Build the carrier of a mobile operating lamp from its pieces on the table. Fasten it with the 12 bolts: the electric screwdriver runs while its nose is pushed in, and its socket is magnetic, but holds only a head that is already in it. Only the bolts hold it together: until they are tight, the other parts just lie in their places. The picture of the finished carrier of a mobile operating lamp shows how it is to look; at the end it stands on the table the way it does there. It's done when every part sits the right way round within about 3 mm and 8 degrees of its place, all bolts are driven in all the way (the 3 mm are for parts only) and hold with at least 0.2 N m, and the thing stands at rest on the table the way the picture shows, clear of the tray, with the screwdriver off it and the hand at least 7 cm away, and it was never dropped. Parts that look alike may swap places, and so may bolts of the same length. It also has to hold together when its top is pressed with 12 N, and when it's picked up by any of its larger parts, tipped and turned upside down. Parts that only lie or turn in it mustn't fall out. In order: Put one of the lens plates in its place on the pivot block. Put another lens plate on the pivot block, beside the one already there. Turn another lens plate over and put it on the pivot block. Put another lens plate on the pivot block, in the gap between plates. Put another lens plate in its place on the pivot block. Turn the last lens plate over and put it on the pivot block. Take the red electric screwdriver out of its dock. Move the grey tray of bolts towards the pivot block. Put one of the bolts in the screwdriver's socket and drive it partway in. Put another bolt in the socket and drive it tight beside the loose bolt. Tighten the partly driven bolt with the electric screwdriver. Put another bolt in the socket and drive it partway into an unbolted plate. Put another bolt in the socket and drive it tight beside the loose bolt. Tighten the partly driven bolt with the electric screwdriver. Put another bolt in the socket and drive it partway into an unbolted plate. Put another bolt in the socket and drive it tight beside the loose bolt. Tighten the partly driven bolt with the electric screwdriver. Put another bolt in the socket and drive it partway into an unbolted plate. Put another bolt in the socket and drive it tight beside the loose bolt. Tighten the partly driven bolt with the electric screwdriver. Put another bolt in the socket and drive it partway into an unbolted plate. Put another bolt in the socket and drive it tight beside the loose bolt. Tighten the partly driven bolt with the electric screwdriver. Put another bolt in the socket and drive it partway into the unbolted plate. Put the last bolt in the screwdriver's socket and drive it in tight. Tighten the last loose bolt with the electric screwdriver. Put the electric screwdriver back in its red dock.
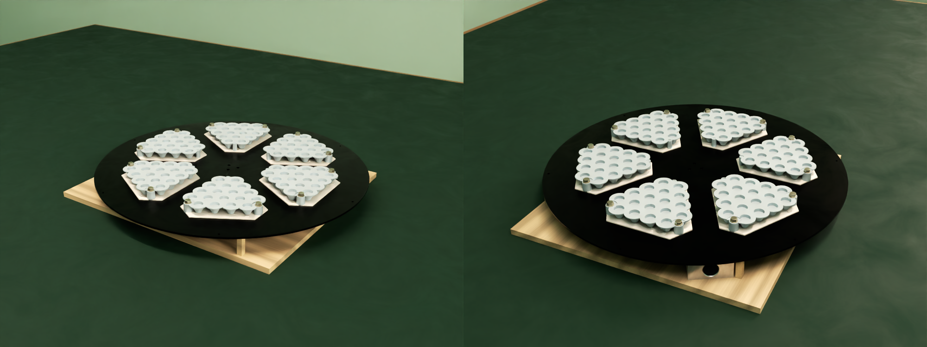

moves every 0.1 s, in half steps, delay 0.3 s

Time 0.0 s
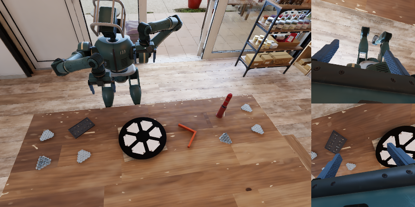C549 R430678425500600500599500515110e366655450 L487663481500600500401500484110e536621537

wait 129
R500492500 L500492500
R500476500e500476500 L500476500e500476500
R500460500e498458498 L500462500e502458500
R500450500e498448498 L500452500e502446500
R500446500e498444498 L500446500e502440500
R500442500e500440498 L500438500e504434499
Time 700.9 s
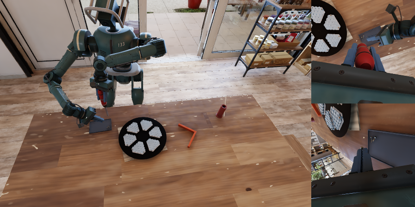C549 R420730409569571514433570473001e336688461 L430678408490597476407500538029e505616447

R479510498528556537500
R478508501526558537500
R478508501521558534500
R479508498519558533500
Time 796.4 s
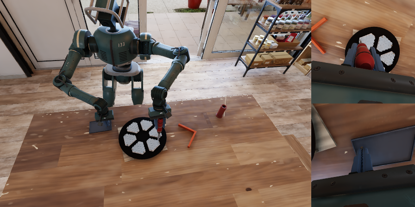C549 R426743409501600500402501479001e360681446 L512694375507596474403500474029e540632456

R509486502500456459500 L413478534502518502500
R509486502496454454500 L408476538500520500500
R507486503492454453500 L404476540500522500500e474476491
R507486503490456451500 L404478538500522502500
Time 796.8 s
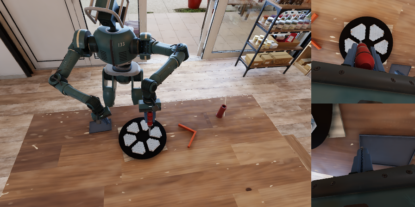C549 R427736409523597505413522455001e353680448 L495688381503597475401500487029e538628456

R509486502486460452500 L405478536500522500500
R509486502484464452500 L405476534500522500500
R506484501480464453500 L405478534500522500500e454478483
R506484499475466450500 L407482534500522502500
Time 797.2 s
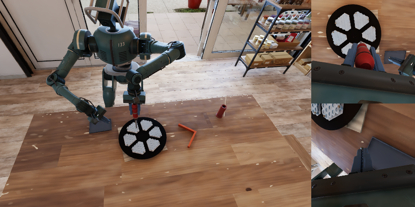C549 R429733410553584511446544429001e345685454 L474683390499597474400500503029e532623454

R506484501473468448500 L411482535500520502500
R504484501471472449500 L415478534500520500500
R504482501469476447500 L419478531498520500500e451480490
R504482501466478446500 L420480527498520500500
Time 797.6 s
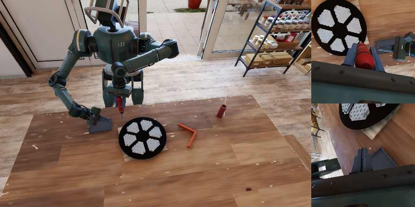C549 R431730410577562516483543411001e342693460 L454679398495597475402500520029e523619451

R502482502467482450500 L429488523498516500500
R500484502470488455500 L444502518500512500500
R500488502477492466500 L466510511
R500492502485494479500 L487512507500502502500
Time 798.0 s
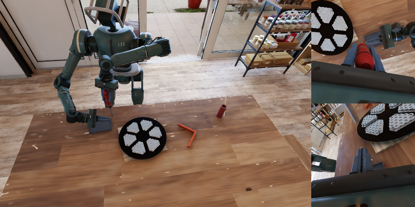C549 R432726410591536519510524404001e345701465 L438675404492596475405500533029e512615448

R500494500491498488500 L499508504
R502498500
hold
hold
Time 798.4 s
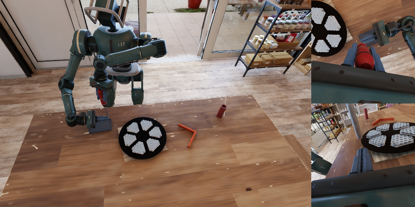C549 R431723410597514521521501402001e349706468 L430677407490596476407500538029e506616446

hold
hold
hold
hold
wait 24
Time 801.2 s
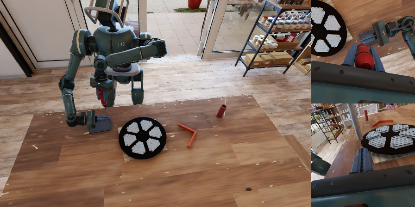C549 R432723410597513520520500402001e349707468 L430677407490596476407500538029e506616446

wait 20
L500500500
L498508502
L499518504
L498520502
L500514502
L500510502
L500508500
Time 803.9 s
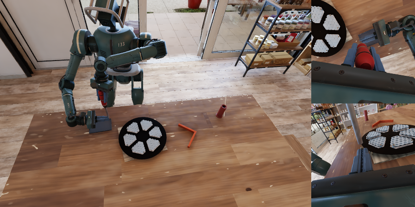C549 R432723410597513520520500402001e349707468 L430680408490596476407500538029e506617446

L502504500500480500500
L504502499500452500500e475480505
R500496500 L504502499500438498500
L504502499500436498500
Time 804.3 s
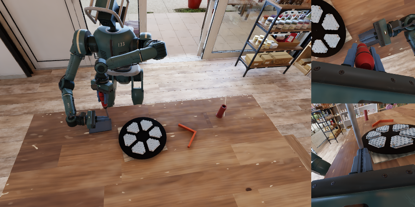C549 R432723410597513520520500402001e349707468 L430682408490596476407500536029e506618445

L506502501500436500500
L507502503500436500500
L505504503500436500500e464486505
L503504504500436500500
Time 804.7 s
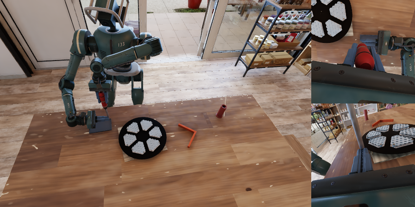C549 R432723410597513520520501402001e349707468 L431682407502596474400500491029e500614446

L503502504500436500500
L503502504500438500500
L503502504500458500500
hold
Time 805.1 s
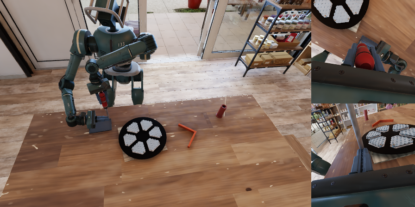C549 R432723410597513520521500402001e349707468 L432682408515596478416500445029e493612447

hold
hold
hold
hold
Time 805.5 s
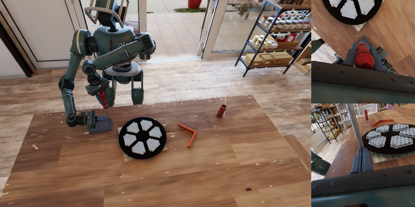C549 R432723410597513520521500402001e349707468 L432682408520596482433500426029e489611448

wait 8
R500498500500500500514
R500498500500500500508
hold
hold
hold
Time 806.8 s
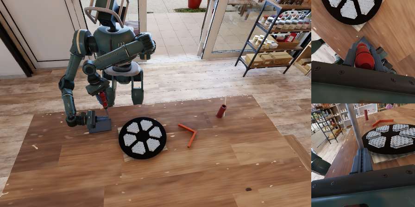C549 R432723410597514520520500402005e349707468 L432683409520596482432500426029e489611448

hold
L500498500
L498498498
L498496498
R496500501 L500490498
R490500500500500500540 L502484500
R473498506495498507540 L509478496
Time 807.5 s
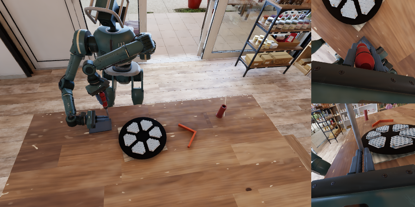C549 R432722410597514520521500402006e349707468 L432682408520596483432501426029e489611448

R457496511491498514540 L518476490500504500500
R441492521483496524540 L532480479500508500500
R428492529476494534540 L548490467500512502500
R418492538472492541534 L567504457500516502500e553508499
